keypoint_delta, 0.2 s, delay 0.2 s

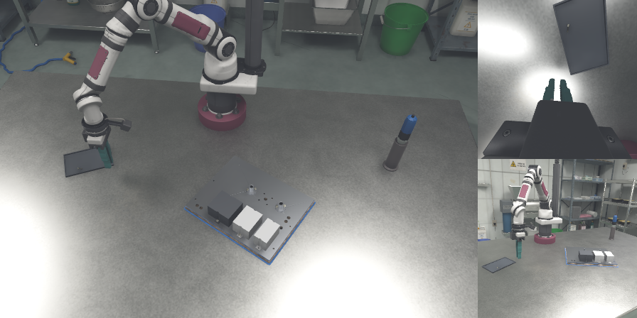R -392 908 774, -3 100 -1, 5 1 100, 10. Camera 965, 0 76 65, 100 0 0

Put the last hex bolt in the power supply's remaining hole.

R407508513502500501504500501
